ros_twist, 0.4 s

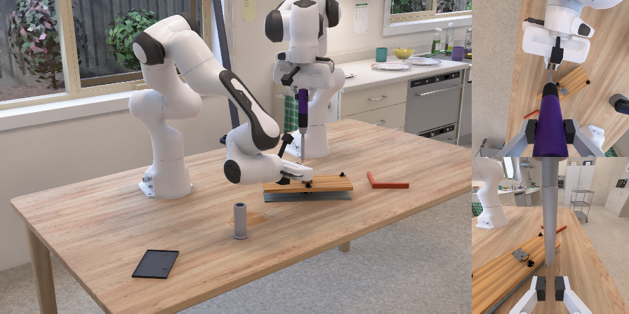R 512 -141 174, -8 98 -19, 100 9 0, 10. L 510 -120 398, 0 -1 -100, -96 -28 0, 30. Camera 1762 -1279 768, -77 55 -31, 59 81 -2

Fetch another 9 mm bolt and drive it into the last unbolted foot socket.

right_twist: {linear: {x: 0.000, y: -0.021, z: 0.008}, angular: {x: -0.01, y: -0.02, z: 0.01}}
right_gripper: {position: 0.010}
left_twist: {linear: {x: -0.018, y: 0.005, z: -0.001}, angular: {x: 0.00, y: 0.00, z: -0.04}}
left_gripper: {position: 0.000}
